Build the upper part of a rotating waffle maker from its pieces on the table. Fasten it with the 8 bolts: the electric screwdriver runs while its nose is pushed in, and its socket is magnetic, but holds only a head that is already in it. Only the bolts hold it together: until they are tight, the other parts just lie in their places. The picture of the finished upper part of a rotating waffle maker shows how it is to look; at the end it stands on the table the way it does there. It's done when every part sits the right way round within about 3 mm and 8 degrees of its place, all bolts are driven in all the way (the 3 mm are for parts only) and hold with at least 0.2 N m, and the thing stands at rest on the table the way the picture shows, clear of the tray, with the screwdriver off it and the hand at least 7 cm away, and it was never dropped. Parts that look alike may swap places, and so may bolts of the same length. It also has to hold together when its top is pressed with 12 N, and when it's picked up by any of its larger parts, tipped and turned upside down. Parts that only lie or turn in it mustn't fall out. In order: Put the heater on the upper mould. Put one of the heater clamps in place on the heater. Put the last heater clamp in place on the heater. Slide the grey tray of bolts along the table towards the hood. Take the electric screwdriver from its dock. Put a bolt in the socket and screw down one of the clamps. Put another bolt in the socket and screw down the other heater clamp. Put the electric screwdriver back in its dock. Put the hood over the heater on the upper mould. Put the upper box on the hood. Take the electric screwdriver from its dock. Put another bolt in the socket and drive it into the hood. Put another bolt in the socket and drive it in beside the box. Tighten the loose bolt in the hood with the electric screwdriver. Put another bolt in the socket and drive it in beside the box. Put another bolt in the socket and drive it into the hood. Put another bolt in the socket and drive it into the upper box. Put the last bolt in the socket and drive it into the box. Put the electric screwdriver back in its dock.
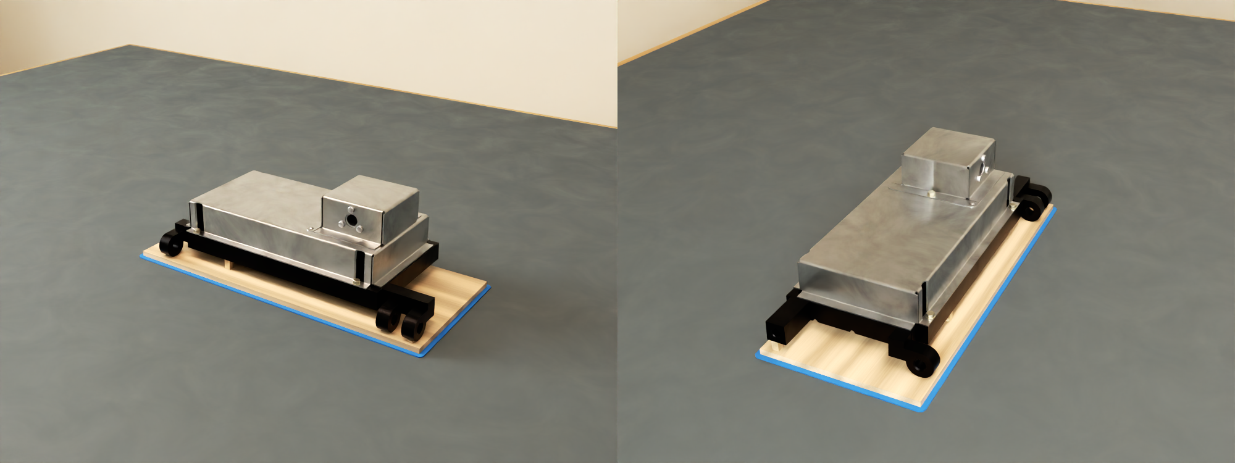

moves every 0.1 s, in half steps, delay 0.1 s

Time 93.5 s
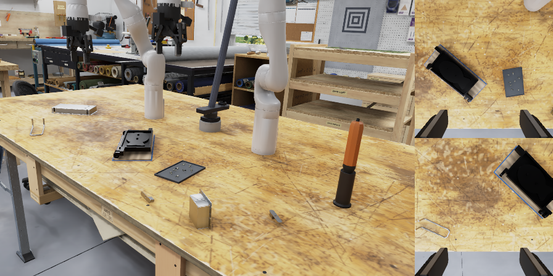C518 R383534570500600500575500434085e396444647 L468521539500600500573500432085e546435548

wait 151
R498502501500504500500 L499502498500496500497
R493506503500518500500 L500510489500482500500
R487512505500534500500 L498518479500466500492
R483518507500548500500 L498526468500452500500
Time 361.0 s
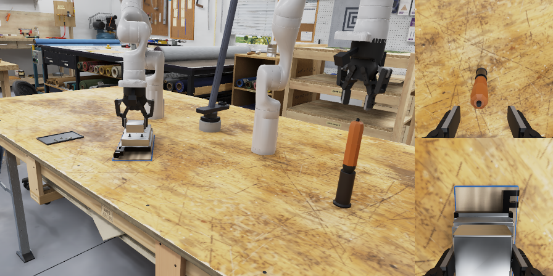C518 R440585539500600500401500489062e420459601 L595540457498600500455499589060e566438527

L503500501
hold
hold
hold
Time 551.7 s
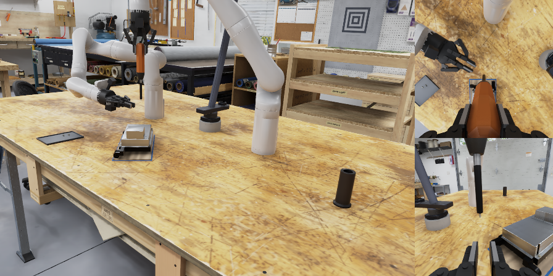C518 R417582609588516456454511412015e339517702 L432525607500600501600500510032e498453564

R462504470560512494485e506398426
R466504475563518495500
R467504477561520496500
R470504480559520495500
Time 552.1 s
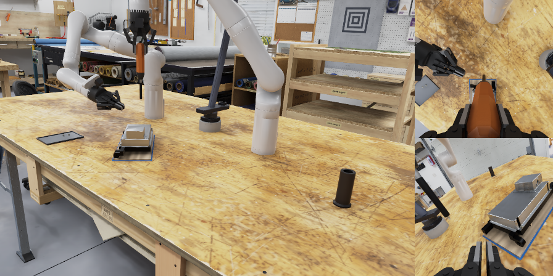C518 R410583604585530457447545428000e340501690 L432525607500600501600500510032e497453564

R470504480557522496500
R470504480555524497500
R470504480553526497500
R472504479551526498500
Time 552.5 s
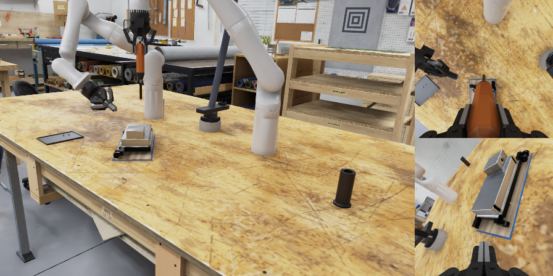C518 R403583599579546459440570462000e347484677 L432525607500600501600500510032e497453564

R473502481549528499500
R473502483548528500500
R473504483544530501500
R475504482541530500500
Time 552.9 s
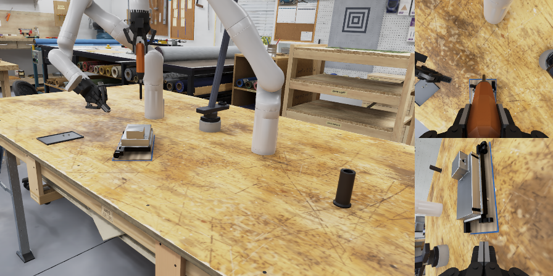C518 R398584595571559463437578503000e355472664 L432525607500600501600500510032e497453564

R473504483541530500500
R473502483539532501500
R475502482538532502500
R476504484536532503500
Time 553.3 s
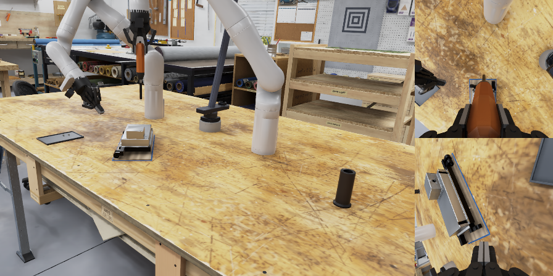C518 R392585591563570466442571540000e364464654 L432525607500600501600500510032e497453564

R476504484536534503500
R476502484535534505500
R476502484532534504500
R477500486532534504500
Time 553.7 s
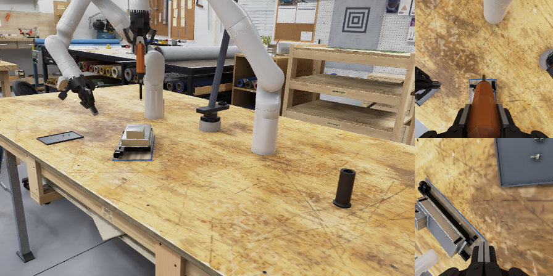C518 R387586587554579471455556569000e372458645 L432525607500600501600500510032e497453564

R477502486530536505500
R480500482528536506500
R479504485526536506500
R478502483526536506500
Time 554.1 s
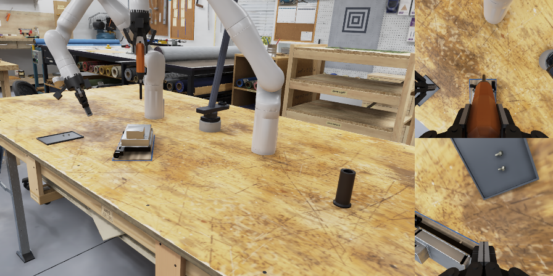C518 R382586584544586476475537589000e380455637 L432525607500600501600500510032e497453564

R477502486526536506500
R479500485525536507500
R477502486523538508500
R479504485521538509500
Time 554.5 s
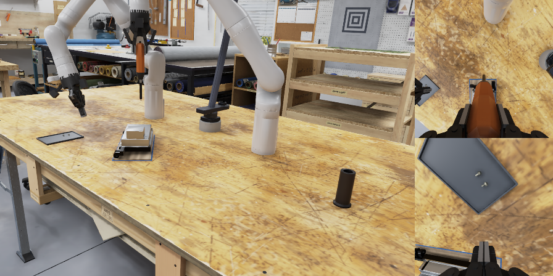C518 R377587581534592482500519598000e388453630 L432525607500600501600500510032e497453564

R477504486519538509500 L502498499
R479504485519538509500 L516504476
R477504486519540509500 L538512441
R479506485517540510500 L551520418
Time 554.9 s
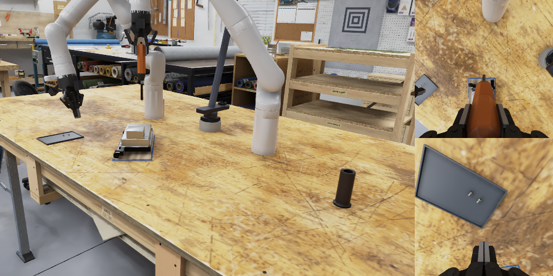C518 R372587578524596487527506596000e395453623 L434526603500600501600500509032e499452562

R477506486517540510500 L555524419
R479508485515540511500 L551532425
R479510485514540514514 L545540431
R477516486514542514508 L536546451
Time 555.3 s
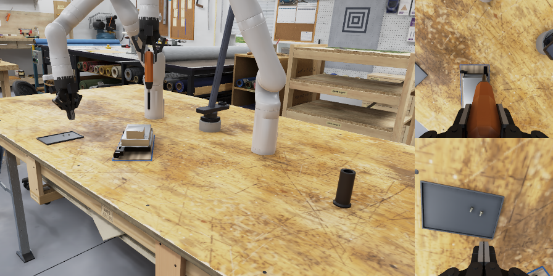C518 R367589575513599493555499584000e401455615 L445532587499600501600501509032e514444551

R477522486512544514500 L523542471
R477528486510540513500 L510534487
R481532486509534511500 L503526492
R487534490506524508500 L501524497
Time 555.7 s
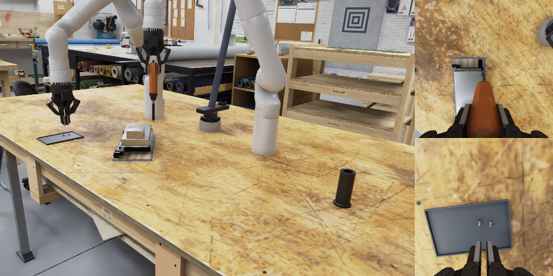C518 R361595572502600500579499561006e409461603 L449542581500600501600500509032e518442548

R494534496502512506500 L502524499
R497530499502504504500 L500522500
R500528500 L498520501
R503520501500500500500 L498514501
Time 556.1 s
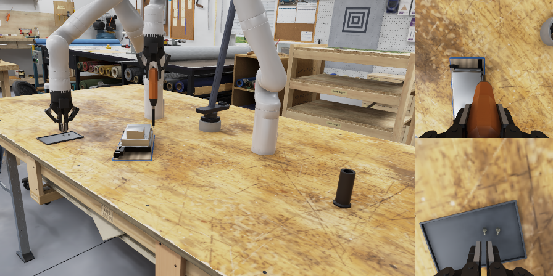C518 R361601571499600501583500556006e409465598 L449547581500600501600500510032e516443548

R499508503
hold
hold
hold
hold
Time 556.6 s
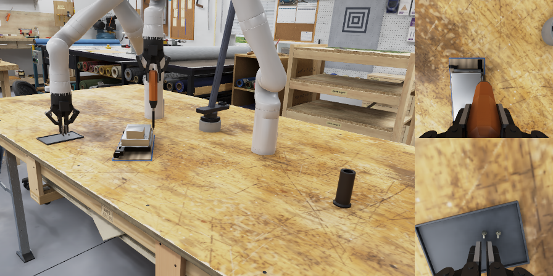C518 R361602571499600501583500556006e409465598 L449548581500600501600500510032e516443548

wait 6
L497500499
L495502498
L493504499
L496504500
L498504501
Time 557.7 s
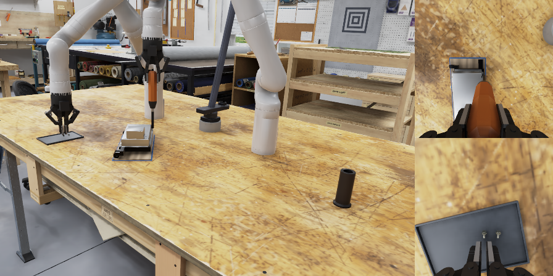C518 R361602571499600501583500556006e409465598 L448549581500600501600500510032e515444548

L500504500
L500506500
L500506500
L500506500
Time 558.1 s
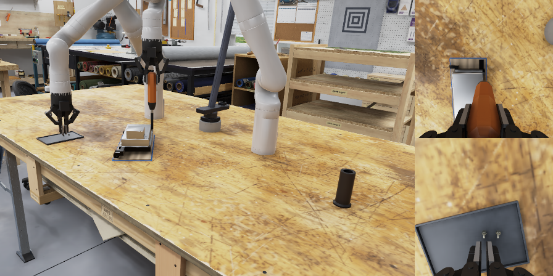C518 R361602571499600501583500556006e409465598 L448550581500600501600500509032e514444548

L500504500
L500504500
L500498500
hold
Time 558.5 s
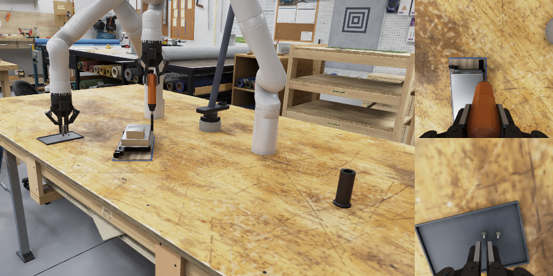C518 R361602571499600501583500556006e409465598 L448551581500600501600500509032e514444548

hold
hold
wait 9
L502500499
L504502498
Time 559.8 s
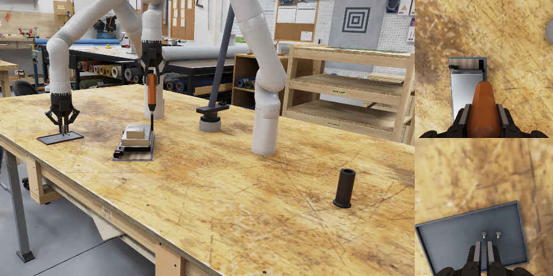C518 R361602571499600501583500556006e409465598 L448551581500600501600500510032e514444547

hold
hold
L500502500
L498502501
hold
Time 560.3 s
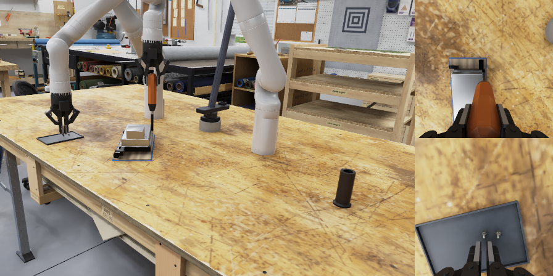C518 R361602571499600501583500556006e409465598 L448551581499600501600501510032e515444547

hold
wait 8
L500504500
L500506500
hold
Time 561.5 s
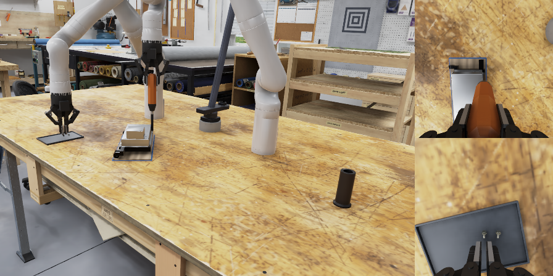C518 R361602571499600501583500556006e409465598 L448552581500600501600500510032e514444547

L500506500
hold
L500506500
hold
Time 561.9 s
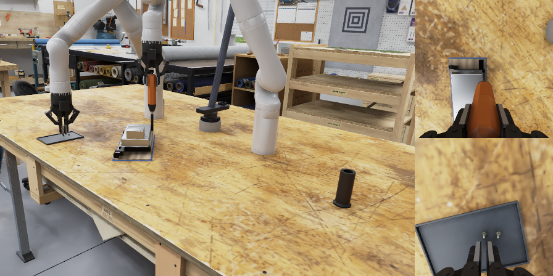C518 R361602571499600501583500556006e409465598 L448552581500600501600500510032e514444547

hold
hold
hold
hold
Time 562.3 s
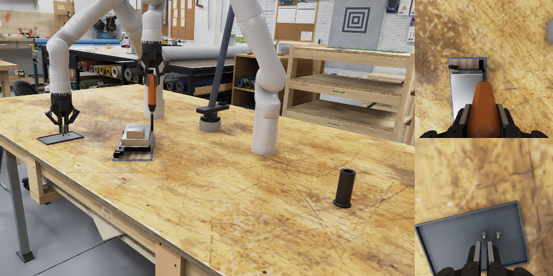C518 R361602571499600501583500556006e409465598 L448552581500600501600500509032e514444547

L500506500
L500508500
hold
hold
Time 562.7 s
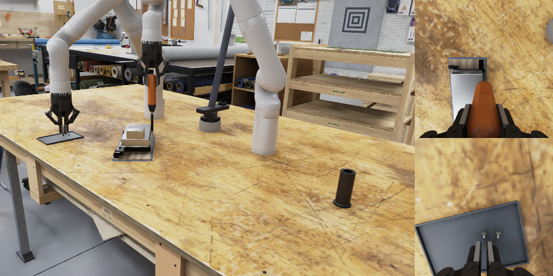C518 R361602571499600501583500556006e409465598 L448552581500600501600500510032e514444547

L502508499
hold
hold
L500506500
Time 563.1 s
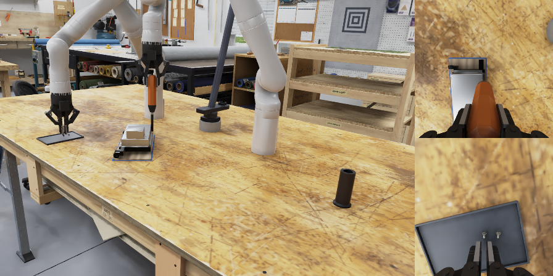C518 R361602571499600501583500556006e409465598 L448553581499600501600500509032e514444547

L500508500
hold
L500508500
hold
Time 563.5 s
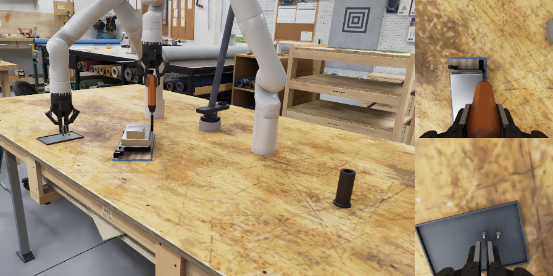C518 R361602571499600501583500556006e409465598 L448553581500600501600500510032e514444547

L500508500
hold
hold
hold
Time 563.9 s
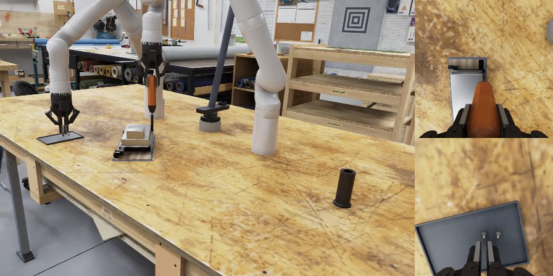C518 R361602571499600501583500556006e409465598 L448553581500600501600500510032e513444547

L502508499
hold
hold
L500508500
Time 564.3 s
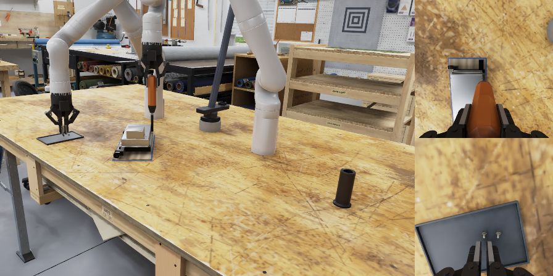C518 R361602571499600501583500556006e409465598 L448553581500600501600500509032e514444547

hold
hold
L500508500
hold
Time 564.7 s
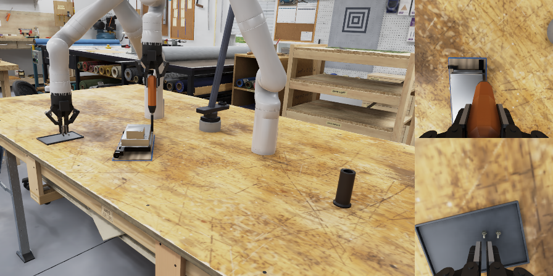C518 R361602571499600501583500556006e409465598 L448553581500600501599500510032e513444547

hold
hold
L500510500
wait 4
R500502500500502500500
R500506500500508500500
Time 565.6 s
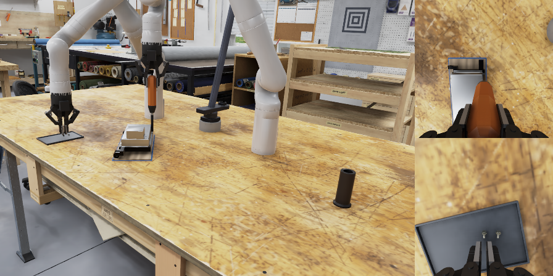C518 R361602571499600501583500556006e409465598 L448553581500600501600500510032e513444547

R500510500500508500500
R500510500500504500500
R500510500
R500508500
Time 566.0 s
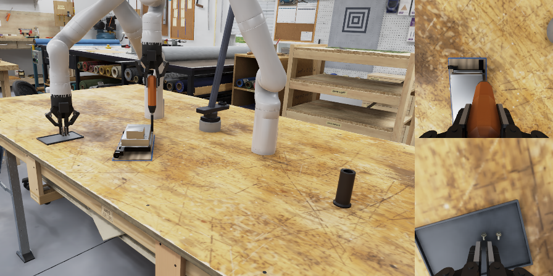C518 R361604571499600501585500553006e408466597 L448553581500600501600500510032e513444547

R500506500 L502508499
R499504498
hold
R498500501
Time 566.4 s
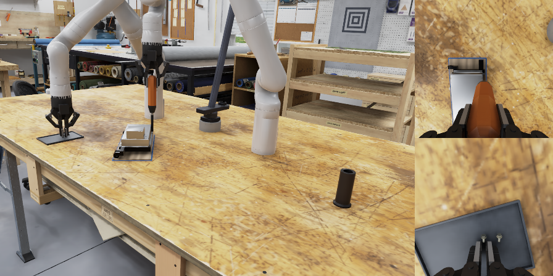C518 R361605571499600501585500553006e408467596 L448553581500600501600500510032e514444547

R497500503 L500510500
R496500506
R498500505
R499502503
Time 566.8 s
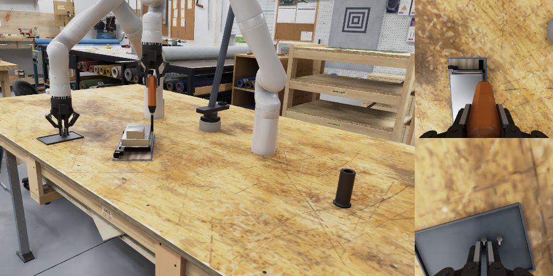C518 R360606572499600501585500553006e407467597 L448553581500600501600500510032e513444547

hold
hold
R500502500500500500494
hold
hold
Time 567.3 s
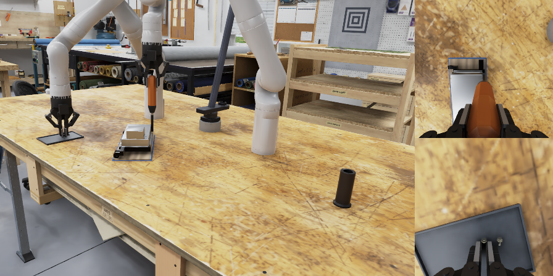C518 R360606572499600501585500553002e407467597 L448553581500600501600500510032e513444547

hold
hold
hold
hold
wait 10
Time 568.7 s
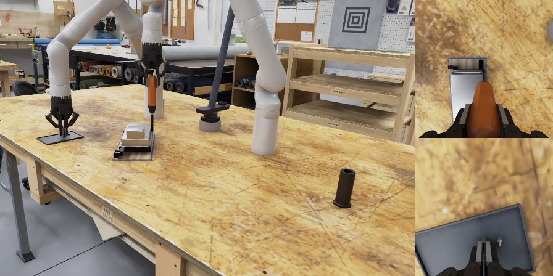C518 R360606572499600501585500553002e407467597 L448553581500600501600500509032e513444547

hold
hold
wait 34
R501502502
R501490502 L500504500
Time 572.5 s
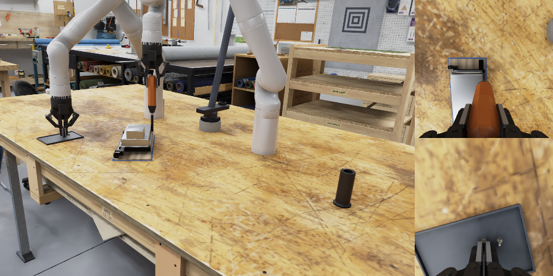C518 R360606572499600501585500553002e407467597 L448553581500600501600500509032e513444547

R503470503499496498500 L500494500
R508454503496482495500 L502484499
R515454509494466490500 L502476499
R521460515492456486500 L501456502
